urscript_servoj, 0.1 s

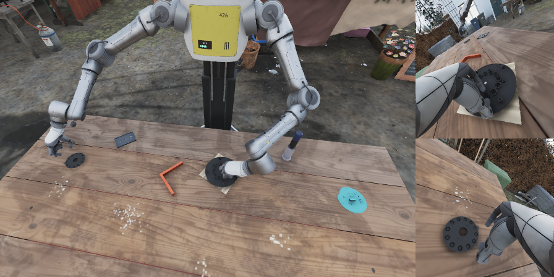R joints 21 67 -44 62 54 -28 41, 590 -736 58, 0 1 -100, 89 -46 0, 27, tips 15 21 122, 17 81 123, 7 47 80, -11 44 71. L joints 36 37 -49 83 91 -63 -58, 572 141 22, -12 -9 -99, -1 100 -9, 10, tips 17 -32 123, 18 -70 124, 6 -47 79, -11 -44 71. Torso joints 822. Base. Camera 1037 129 870, -62 -12 -78, -17 99 -2
servoj([0.3687, 1.1622, -0.7728, 1.0783, 0.9446, -0.4883, 0.7074]) # right
rq_move(189) # right
set_thumb([0.015, 0.021, 0.122]) # right
set_index([0.017, 0.081, 0.123]) # right
set_middle([0.007, 0.047, 0.080]) # right
set_ring([-0.011, 0.044, 0.071]) # right
servoj([0.6346, 0.6423, -0.8563, 1.4409, 1.5897, -1.0927, -1.0187]) # left
rq_move(230) # left
set_thumb([0.017, -0.032, 0.123]) # left
set_index([0.018, -0.070, 0.124]) # left
set_middle([0.006, -0.047, 0.079]) # left
set_ring([-0.011, -0.044, 0.071]) # left
set_torso([0.822])
set_base([0.000, 0.000, 0.0000])

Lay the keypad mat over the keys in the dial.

rq_move(188) # right
set_index([0.016, 0.081, 0.123]) # right
servoj([0.6342, 0.6446, -0.8557, 1.4453, 1.5896, -1.0932, -1.0160]) # left
rq_move(229) # left
set_thumb([0.016, -0.031, 0.123]) # left
set_index([0.018, -0.069, 0.124]) # left
set_base([0.000, 0.000, -0.0001])
